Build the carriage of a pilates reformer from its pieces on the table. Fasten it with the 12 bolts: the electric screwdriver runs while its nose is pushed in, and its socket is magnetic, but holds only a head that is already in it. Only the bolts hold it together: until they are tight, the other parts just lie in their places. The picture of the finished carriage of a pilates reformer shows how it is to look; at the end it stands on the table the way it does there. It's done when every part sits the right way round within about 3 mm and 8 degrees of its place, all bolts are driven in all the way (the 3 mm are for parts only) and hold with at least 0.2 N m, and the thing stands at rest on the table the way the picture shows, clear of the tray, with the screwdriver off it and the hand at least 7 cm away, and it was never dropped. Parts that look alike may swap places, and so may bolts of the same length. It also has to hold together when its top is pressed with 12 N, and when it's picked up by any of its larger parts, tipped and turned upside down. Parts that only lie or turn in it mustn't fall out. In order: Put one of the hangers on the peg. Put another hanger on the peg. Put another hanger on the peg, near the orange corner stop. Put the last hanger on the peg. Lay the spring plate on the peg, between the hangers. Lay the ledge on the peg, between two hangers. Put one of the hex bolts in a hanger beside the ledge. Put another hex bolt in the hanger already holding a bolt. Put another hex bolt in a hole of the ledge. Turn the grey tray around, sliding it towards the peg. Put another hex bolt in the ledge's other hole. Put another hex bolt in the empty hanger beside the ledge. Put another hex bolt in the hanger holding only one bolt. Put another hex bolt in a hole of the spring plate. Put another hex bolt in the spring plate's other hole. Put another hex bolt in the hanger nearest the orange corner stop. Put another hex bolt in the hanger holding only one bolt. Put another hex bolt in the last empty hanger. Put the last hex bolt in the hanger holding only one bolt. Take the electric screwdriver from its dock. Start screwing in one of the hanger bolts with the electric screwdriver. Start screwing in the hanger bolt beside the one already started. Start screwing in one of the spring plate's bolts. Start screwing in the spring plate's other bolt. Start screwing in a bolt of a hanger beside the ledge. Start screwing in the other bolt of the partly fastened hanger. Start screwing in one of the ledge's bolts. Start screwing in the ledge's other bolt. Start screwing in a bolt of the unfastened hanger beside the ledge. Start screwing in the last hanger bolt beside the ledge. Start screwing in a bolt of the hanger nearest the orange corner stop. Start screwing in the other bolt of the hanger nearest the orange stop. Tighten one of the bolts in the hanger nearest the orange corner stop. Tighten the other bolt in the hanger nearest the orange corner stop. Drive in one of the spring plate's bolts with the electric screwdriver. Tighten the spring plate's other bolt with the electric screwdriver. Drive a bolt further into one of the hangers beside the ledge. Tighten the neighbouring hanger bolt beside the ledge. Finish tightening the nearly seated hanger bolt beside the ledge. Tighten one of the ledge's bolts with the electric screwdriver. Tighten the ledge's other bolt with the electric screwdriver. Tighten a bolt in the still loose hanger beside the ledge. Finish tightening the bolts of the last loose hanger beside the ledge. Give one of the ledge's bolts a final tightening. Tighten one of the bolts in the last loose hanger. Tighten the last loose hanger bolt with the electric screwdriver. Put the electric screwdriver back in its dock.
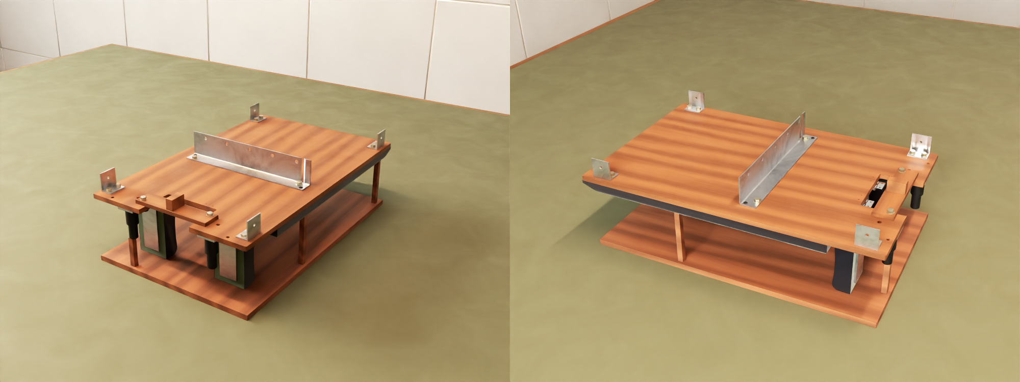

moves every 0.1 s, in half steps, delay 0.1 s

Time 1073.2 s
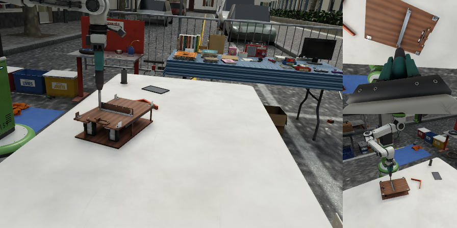C521 R434561524500600500517500401032e353494513

R500498498500578500500e497522506
R500498498500592500500
R500496500500570500500
R498494502500532500500
R498492502500530502500
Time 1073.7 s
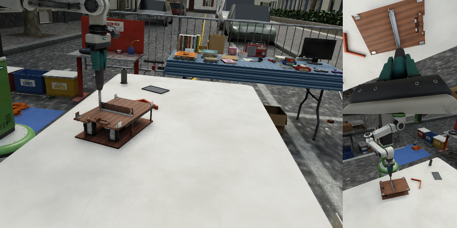C521 R434561524500600500460500408032e352498514

R498494502500560502500
R498498502500560502500
R498502500500530502500
R498502500500482502500
R500500500500438502500
